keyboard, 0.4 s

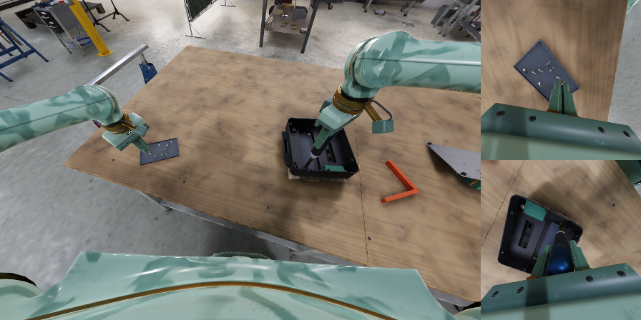R 234 353 287, 0 100 -1, -81 0 -58, 35. L -342 466 341, 6 100 5, -58 8 -81, 2. Base. Head 3 58. Camera 534, 0 85 53, 100 0 0

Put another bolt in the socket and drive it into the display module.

R> x9 L> d62 r6 s2 i9 e36 l4 x2
